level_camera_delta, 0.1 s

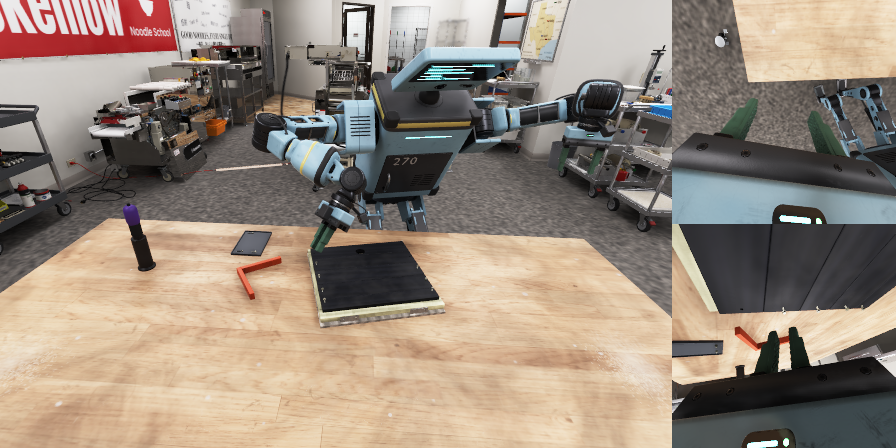R -47 506 819, -48 78 -39, 55 -8 -83, 15. L 742 337 1013, 0 100 0, -94 0 33, 71. Base. Camera 594, 0 47 88, 100 -1 0

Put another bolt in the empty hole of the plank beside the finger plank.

R487491506489524492500 B500500500
